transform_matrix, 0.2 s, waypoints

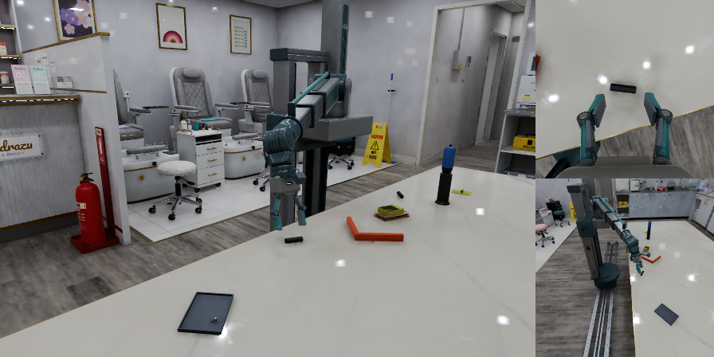R 421 -649 49, 30 -9 -95, -29 -96 0, 62. Base. Camera 1029 -1317 425, -70 67 -27, 69 72 0
matrix: 0.908 -0.293 0.299 0.421 -0.279 -0.956 -0.089 -0.649 0.312 -0.003 -0.950 0.049; gripper: 0.062
base: 0.000 0.000 0.000

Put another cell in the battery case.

matrix: 0.908 -0.294 0.299 0.421 -0.280 -0.956 -0.091 -0.649 0.312 -0.001 -0.950 0.039
